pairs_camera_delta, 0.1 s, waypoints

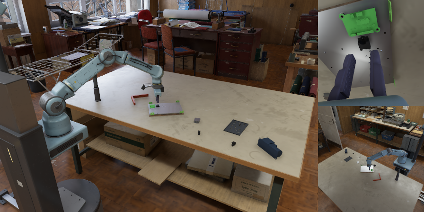R -11 -45 1719, 2 89 45, -10 -44 89, 25. Base. Camera 1543, -2 -90 -44

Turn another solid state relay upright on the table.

rotation rx=-0.6 ry=+0.5 rz=-0.1 | base forward=+0 left=-4 turn_left=+0.0
